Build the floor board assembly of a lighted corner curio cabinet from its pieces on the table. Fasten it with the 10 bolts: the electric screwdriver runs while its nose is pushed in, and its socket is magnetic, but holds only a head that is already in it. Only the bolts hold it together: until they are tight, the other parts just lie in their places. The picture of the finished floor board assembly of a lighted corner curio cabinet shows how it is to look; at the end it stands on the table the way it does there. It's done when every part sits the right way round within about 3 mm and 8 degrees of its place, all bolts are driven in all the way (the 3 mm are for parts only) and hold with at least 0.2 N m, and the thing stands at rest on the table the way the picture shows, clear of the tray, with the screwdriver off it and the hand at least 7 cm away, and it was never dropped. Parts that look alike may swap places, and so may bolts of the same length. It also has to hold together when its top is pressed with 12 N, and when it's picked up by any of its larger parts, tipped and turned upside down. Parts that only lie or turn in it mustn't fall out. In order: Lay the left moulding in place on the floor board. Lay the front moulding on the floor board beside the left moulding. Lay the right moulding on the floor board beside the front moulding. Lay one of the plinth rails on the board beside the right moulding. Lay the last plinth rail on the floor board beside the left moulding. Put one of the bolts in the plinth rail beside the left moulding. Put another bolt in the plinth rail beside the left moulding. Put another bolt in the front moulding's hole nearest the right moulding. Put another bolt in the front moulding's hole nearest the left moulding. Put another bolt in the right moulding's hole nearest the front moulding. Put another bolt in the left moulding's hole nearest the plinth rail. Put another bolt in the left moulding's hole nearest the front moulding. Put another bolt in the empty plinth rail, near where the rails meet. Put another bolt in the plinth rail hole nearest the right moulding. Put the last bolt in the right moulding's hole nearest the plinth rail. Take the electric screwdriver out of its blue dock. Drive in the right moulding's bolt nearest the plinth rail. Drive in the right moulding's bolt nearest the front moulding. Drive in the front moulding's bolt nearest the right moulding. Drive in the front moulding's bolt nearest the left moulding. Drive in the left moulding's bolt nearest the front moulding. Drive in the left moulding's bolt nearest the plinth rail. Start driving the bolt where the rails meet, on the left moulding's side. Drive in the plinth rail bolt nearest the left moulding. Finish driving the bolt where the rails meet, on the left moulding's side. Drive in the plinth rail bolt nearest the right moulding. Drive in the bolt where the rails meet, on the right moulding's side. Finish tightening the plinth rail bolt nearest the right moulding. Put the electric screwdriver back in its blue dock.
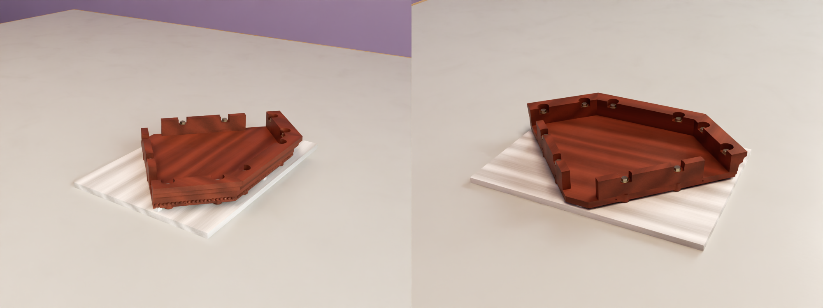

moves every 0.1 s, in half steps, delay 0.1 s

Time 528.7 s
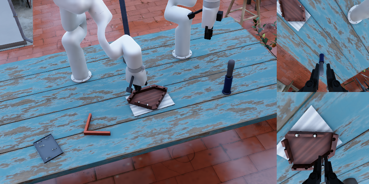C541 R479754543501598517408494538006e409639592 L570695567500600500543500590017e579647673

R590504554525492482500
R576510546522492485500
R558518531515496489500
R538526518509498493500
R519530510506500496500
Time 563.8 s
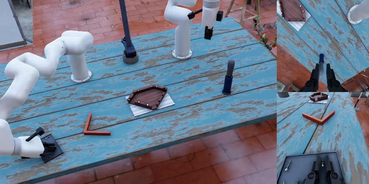C541 R376771464568561540551500414012e368702532 L570695567500600500543500590017e579647673

R500500500500500500488
hold
hold
hold
hold
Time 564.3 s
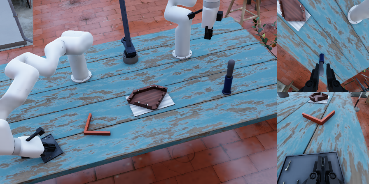C541 R376771464568561540551500414006e368702532 L570695567500600500543500590017e579647673

hold
hold
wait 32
R500498500
R500492500
R502480501
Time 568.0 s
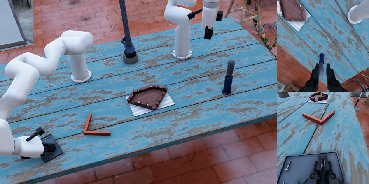C541 R376771464568561540550500414006e368702532 L570695567500600500543500590017e579647673

R504468502499502502500
R514460508499504506500
R525458517499506513500
R543464531498510519500
R553474544500514526500
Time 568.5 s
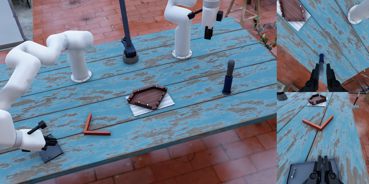C541 R380762467566565537547503412006e373688534 L570695567500600500543500590017e579647673

R564482554500516530500
R567486557499516532500
R569488558499518532500e575408580
R571486557498518534500
R570488556498518534500
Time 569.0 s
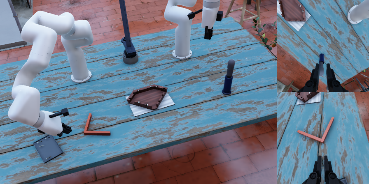C541 R397757480552581528531513406006e394658550 L570695567500600500543500590017e579647673

R568488555498518534500
R568492555501518533500
R569496553501516533500
R570500554501518533500
R574500551498518534500
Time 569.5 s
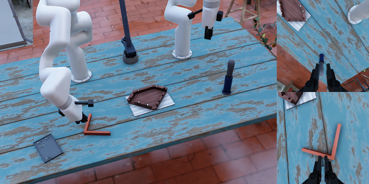C541 R415755495529593521510519402006e402644571 L570695567500600500543500590017e579647673

R573502553498518534500
R575502554499516532500
R570500554499516532500
R570498554499518532500
R569498553499518532500
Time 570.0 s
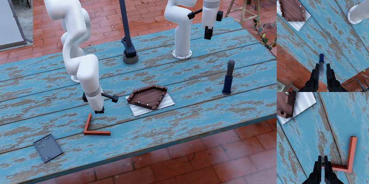C541 R435755508504598517489518402006e403639583 L570695567500600500543500590017e579647673

R568498555499518532500
R570498556499518532500
R567500552499518532500
R566500554501518533500e560518502
R568498555499518532500
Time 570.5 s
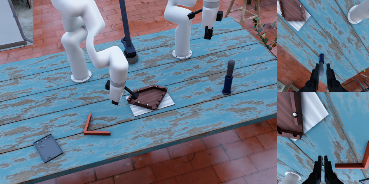C541 R452755522478596518469510406006e411640585 L570695567500600500543500590017e579647673

R569498558499518532500
R564502554500518530500
R555510545502514527500
R542520533500510520500
R526526520502508512500
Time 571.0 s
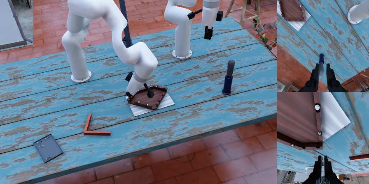C541 R469756536456587522453499412006e427648586 L570695567500600500543500590017e579647673

R512528512499504506500
R504524502
R502516501
R499508497
hold
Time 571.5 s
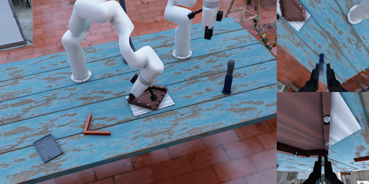C541 R471762538453585523451497413006e433652584 L570695567500600500543500590017e579647673

hold
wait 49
R500502500
R500506500
R500510500
R498510499
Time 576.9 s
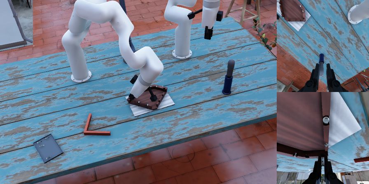C541 R471762538453585523451497413006e433652584 L570695567500600500543500590017e579647673

R498508499
R498506499
R500504500
R500504500
hold
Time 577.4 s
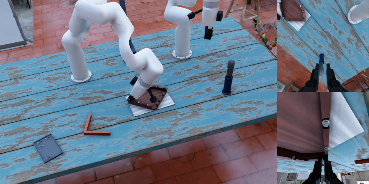C541 R471764537453585523451497413006e434653584 L570695567500600500543500590017e579647673

R500502500
R500504500
hold
R500506500
hold
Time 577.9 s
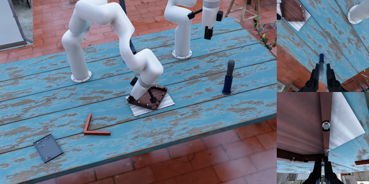C541 R471765537453585523451497413006e434653584 L570695567500600500543500590017e579647673

R500504500
R500502500
hold
hold
hold
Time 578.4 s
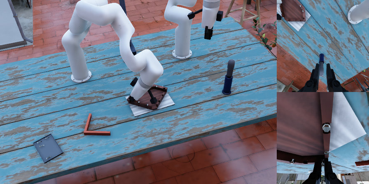C541 R471766537453585523451497413006e435654583 L570695567500600500543500590017e579647673

hold
hold
hold
hold
hold
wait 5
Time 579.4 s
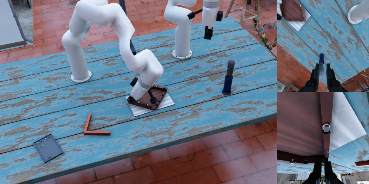C541 R471766537453585523451497413006e435654583 L570695567500600500543500590017e579647673

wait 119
R500500500500500500514
R500500500500500500506
hold
hold
hold
R500498500
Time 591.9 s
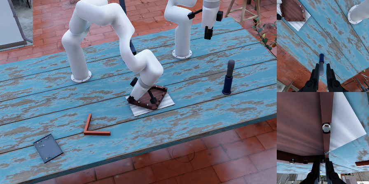C541 R471766537453585523451497413012e435654583 L570695567500600500543500590017e579647673

R503496499
R503484497
R504474495501500498500
R498464490501498494500
R485462485499496491500
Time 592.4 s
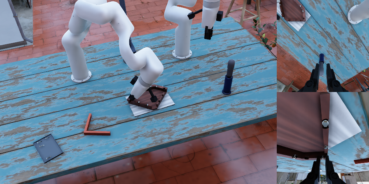C541 R471762537454586523451498413012e434653584 L570695567500600500543500590017e579647673

R465468476501492483500
R445478470501488477500
R430490461502486470500
R426498460502484466500
R419504456500484465500
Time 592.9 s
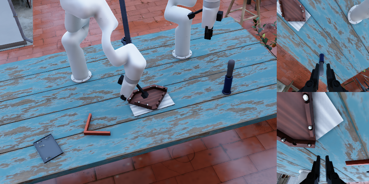C541 R459756529470593520461507408012e420644585 L570695567500600500543500590017e579647673

R420502457500482465500
R419502456500482465500
R419500456500484465500
R419500456500484465500
R419500456500484465500
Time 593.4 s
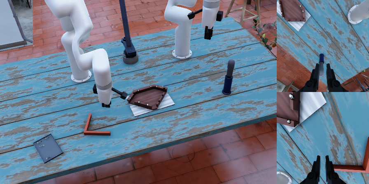C541 R438757518498598518480517404012e402638587 L570695567500600500543500590017e579647673

R418498458502482466500
R423498462502482466500
R423500461500484465500
R419502461500484465500
R421500460502482466500e517518446
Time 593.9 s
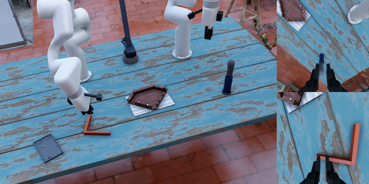C541 R418757509523595520499520402012e397638584 L570695567500600500543500590017e579647673

R421498460502482466500
R423500461502482464500
R420502459501484463500
R419506461501482463500
R419508461502482466500
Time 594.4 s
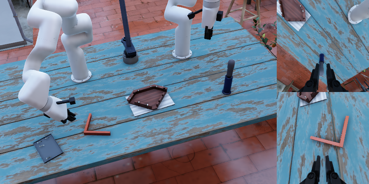C541 R395756497550582526522517404012e398646566 L570695567500600500543500590017e579647673

R418510463502482466500
R416510462502482464500
R416512462502482464500
R422514464502484464500
R433516469503486468500
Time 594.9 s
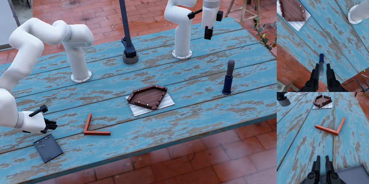C541 R374759487568564537542507410012e383666543 L570695567500600500543500590017e579647673

R447522477502488475500
R470528483501492483500
R482534490502496490500
R495530496
R501520498
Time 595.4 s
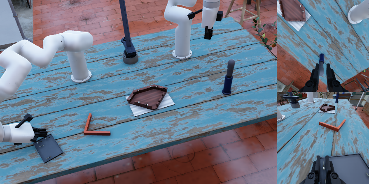C541 R363764483574551543550500413012e365689536 L570695567500600500543500590017e579647673

R501510498
hold
hold
hold
hold
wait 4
